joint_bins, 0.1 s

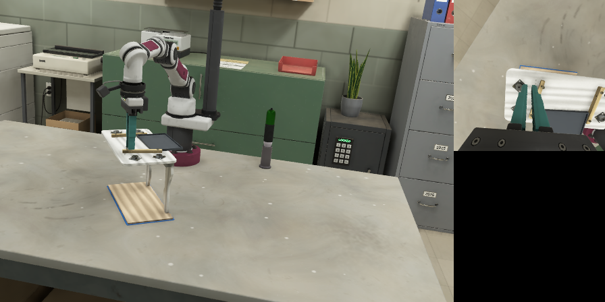R joints -1 53 38 -34 108 -160, 539 5 226, 0 -1 -100, -80 -59 1, 8. Camera 1778 473 669, -94 -15 -32, -19 98 9

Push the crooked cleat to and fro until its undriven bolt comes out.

128 127 130 129 126 131 153
